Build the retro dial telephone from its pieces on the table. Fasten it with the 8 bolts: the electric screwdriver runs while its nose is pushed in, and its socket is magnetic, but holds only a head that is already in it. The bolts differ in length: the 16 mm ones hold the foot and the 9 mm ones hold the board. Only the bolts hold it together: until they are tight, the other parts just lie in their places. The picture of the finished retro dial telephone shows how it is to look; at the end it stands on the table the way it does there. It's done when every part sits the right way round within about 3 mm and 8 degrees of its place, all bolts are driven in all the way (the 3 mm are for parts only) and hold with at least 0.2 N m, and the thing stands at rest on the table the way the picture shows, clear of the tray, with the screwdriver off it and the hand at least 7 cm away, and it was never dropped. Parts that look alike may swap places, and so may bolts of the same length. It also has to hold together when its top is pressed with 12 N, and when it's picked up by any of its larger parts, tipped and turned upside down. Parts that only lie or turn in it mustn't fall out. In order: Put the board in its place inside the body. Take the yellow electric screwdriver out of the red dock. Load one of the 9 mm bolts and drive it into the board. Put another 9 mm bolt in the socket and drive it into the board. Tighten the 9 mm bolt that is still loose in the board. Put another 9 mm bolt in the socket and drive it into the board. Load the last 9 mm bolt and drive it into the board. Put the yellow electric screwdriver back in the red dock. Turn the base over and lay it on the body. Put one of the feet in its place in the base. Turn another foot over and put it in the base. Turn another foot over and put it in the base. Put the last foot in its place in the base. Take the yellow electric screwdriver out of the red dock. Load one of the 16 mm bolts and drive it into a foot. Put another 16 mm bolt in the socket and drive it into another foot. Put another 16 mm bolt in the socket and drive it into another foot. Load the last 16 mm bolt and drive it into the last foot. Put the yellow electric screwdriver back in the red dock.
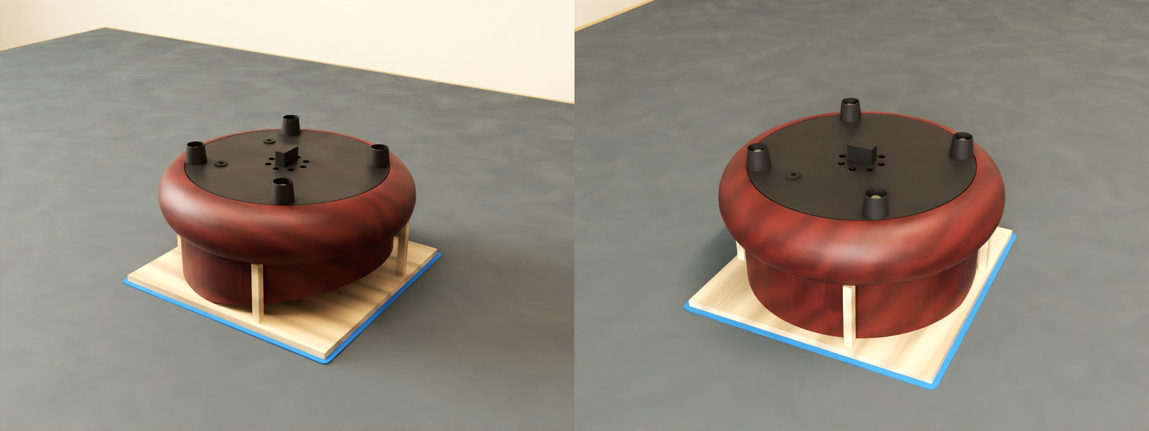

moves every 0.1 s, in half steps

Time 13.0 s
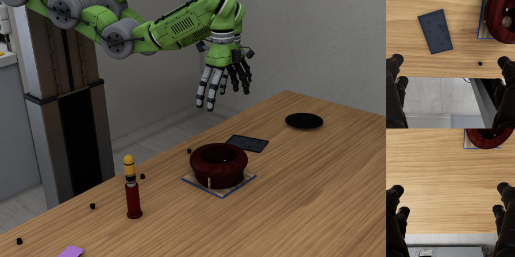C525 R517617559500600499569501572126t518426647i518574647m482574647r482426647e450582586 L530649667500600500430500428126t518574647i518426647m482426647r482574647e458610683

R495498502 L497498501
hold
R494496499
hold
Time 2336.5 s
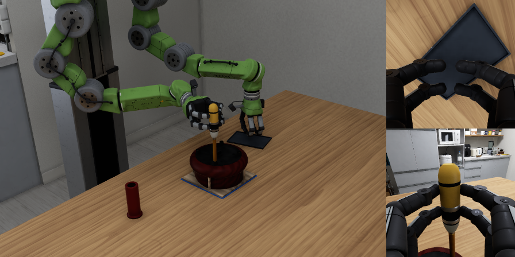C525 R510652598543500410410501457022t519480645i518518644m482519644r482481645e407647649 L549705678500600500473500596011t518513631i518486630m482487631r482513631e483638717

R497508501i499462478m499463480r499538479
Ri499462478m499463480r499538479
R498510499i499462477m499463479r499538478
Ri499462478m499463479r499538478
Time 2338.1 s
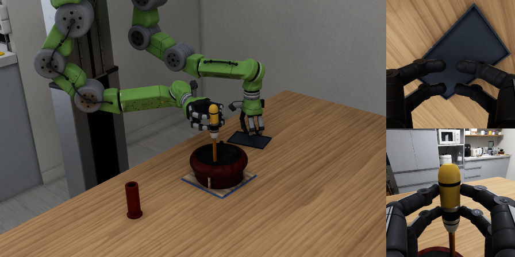C525 R510652598543500410410501457022t519480645i518518644m482519644r482481645e407648649 L549705678500600500473500596011t518513631i518486630m482487631r482513631e483638717

Ri499462478m499463480r499538479
R497508501i499462478m499463480r499538479
Ri499462478m499463480r499538479
R498508499i499462478m499463479r499538478
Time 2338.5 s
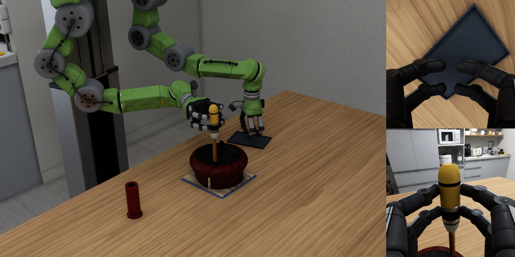C525 R510653598543500410410501457022t519480645i518518644m482519645r482481645e407648649 L549705678500600500473500596011t518513631i518486630m482487631r482513631e483638717

R498508499i499462478m499463479r499538478
Ri499462478m499463480r499538479
Ri499462478m499463480r499538479
Ri499462478m499463480r499538479
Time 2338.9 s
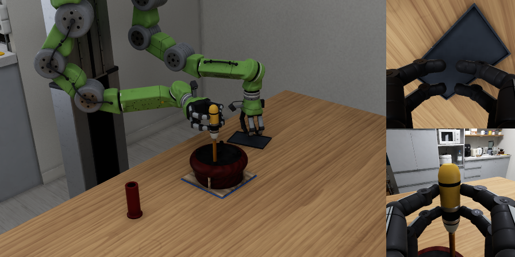C525 R510653598543500410410501457022t519480645i518518644m482519645r482481645e407648649 L549705678500600500473500596011t518513631i518486630m482487631r482513631e483638717

R498508499i499462478m499463479r499538478
Ri499462478m499463479r499538478
Ri499462478m499463480r499538479
R497508501i499462478m499463480r499538479
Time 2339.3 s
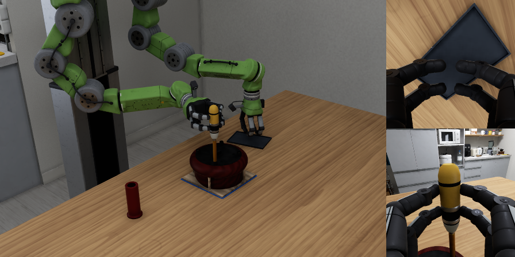C525 R511653598543500410410501457022t519480645i518518644m482519645r482481645e407648649 L549705678500600500473500596011t518513631i518486630m482487631r482513631e483638717

Ri499462478m499463480r499538479
Ri499462478m499463479r499538478
Ri499462478m499463479r499538478
R498508499i499462478m499463479r499538478
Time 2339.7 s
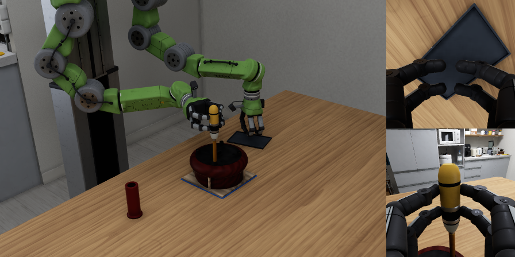C525 R511653598543500410410501457022t519480645i518518644m482519644r482481645e407648649 L549705678500600500473500596011t518513631i518486630m482487631r482513631e483638717

Ri499462478m499463480r499538479
Ri499462478m499463480r499538479
Ri499462478m499463480r499538479
R497508501i499462478m499463479r499538478
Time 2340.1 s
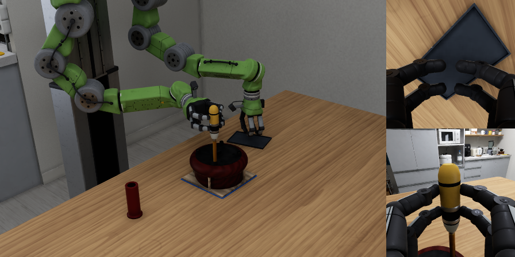C525 R511653598543500410410501457022t519480645i518518644m482519645r482481645e407648649 L549705678500600500473500596011t518513631i518486630m482487631r482513631e483638717

Ri499462478m499463479r499538478
R496508498i499462477m499462479r499538479
Rt500523489i499457473m499458475r499534483
Rt500521491i499456471m499457473r499532485
